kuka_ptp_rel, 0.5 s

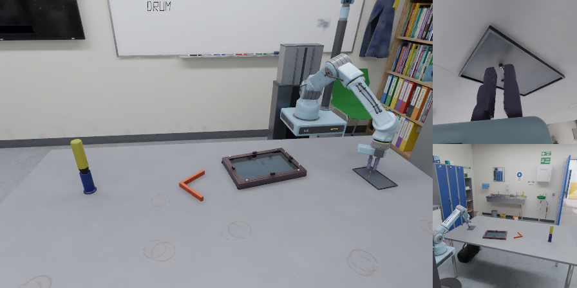R joints 14 54 31 83 -59 55 52, 686 23 790, 14 -9 -99, 53 85 0, 11. Torso joints 431. Base. Camera 1537 -765 1414, -87 11 -48, 12 99 0

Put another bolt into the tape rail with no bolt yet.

PTP_REL {A1 0.07, A2 0.95, A3 -0.24, A4 0.28, A5 -0.61, A6 -1.28, A7 0.62}
